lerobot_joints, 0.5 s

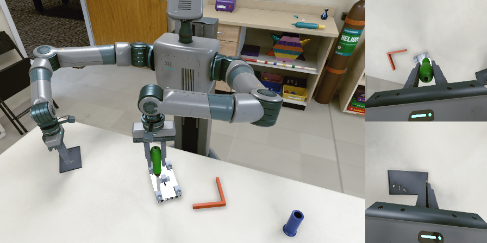R joints 99 57 -111 100 -82 71 -86, 600 -355 54, 1 13 -99, 80 60 8, 3. L joints 103 26 -87 93 -78 98 -86, 618 97 240, 0 0 -100, 43 -90 0, 36. Torso joints 603. Base. Camera 1135 379 889, -73 -27 -63, -35 94 1
{"right_j1.pos": 99.4, "right_j2.pos": 57.0, "right_j3.pos": -110.5, "right_j4.pos": 100.4, "right_j5.pos": -82.2, "right_j6.pos": 71.3, "right_j7.pos": -86.3, "right_grip.pos": 2, "left_j1.pos": 102.5, "left_j2.pos": 25.8, "left_j3.pos": -86.6, "left_j4.pos": 93.0, "left_j5.pos": -78.4, "left_j6.pos": 97.7, "left_j7.pos": -86.2, "left_grip.pos": 28, "t1.pos": 602.9, "forward.pos": 0.0, "left.pos": 0.0, "turn_left.pos": 0.0}

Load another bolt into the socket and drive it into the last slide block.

{"right_j1.pos": 88.5, "right_j2.pos": 63.7, "right_j3.pos": -103.3, "right_j4.pos": 109.4, "right_j5.pos": -65.5, "right_j6.pos": 49.2, "right_j7.pos": -77.9, "right_grip.pos": 0, "left_j1.pos": 102.7, "left_j2.pos": 25.4, "left_j3.pos": -86.5, "left_j4.pos": 93.7, "left_j5.pos": -78.1, "left_j6.pos": 97.6, "left_j7.pos": -85.1, "left_grip.pos": 21, "t1.pos": 604.2, "forward.pos": 0.0, "left.pos": 0.0, "turn_left.pos": 0.0}
